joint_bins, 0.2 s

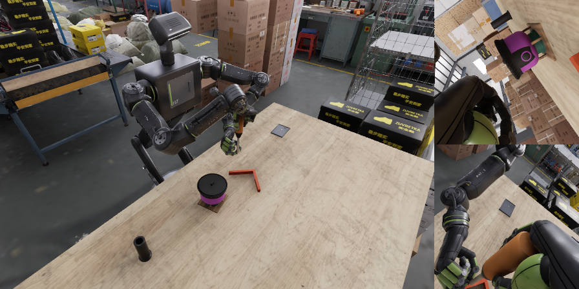R joints 79 15 -49 81 96 -96 -29, 462 6 299, -8 -1 -100, -10 99 0, 27, tips 16 27 124, 24 71 126, 6 67 125, -10 43 56, -22 42 51. L joints 75 39 -116 123 -45 -47 31, 462 1 141, 97 -18 -14, 17 98 -2, 0, tips 17 -40 105, 20 -50 106, 6 -44 71, -10 -40 63, -21 -40 56. Torso joints 382. Base. Camera 950 -672 884, -52 57 -64, 74 67 -1

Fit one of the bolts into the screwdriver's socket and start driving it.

128 128 128 128 128 128 128 32 128 128 128 128 128 128 128 128 128 128 128 128 128 128 128 128 128 128 128 128 128 128 0 128 127 128 128 128 128 128 128 127 128 128 127 128 128 127 128 128 128 128
